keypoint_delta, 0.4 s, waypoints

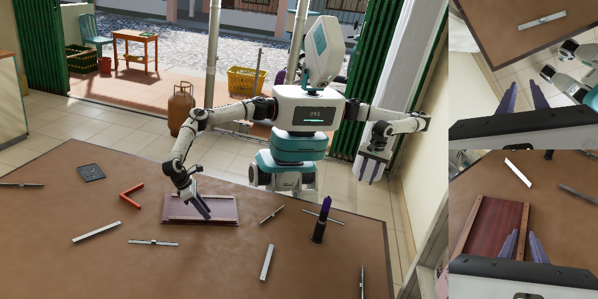R 11 896 1139, 57 82 2, 6 -1 -100, 32. L 720 794 1336, 0 100 1, -83 0 56, 36. Base. Camera 1703, 4 46 89, 100 -9 0

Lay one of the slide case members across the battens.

R574472520461521509483511491 L500500500 B500500500
